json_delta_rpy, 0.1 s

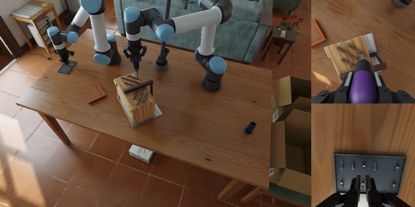R 257 -720 49, 0 0 -100, 99 15 0, 10. L 360 -49 362, 0 0 -100, -50 86 0, 35. Camera 1204 375 1169, -57 -20 -80, -34 94 0

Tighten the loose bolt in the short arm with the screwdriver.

{"left": {"position": {"x": -0.1, "y": 0.2, "z": 4.8}, "grip": 0.30}}
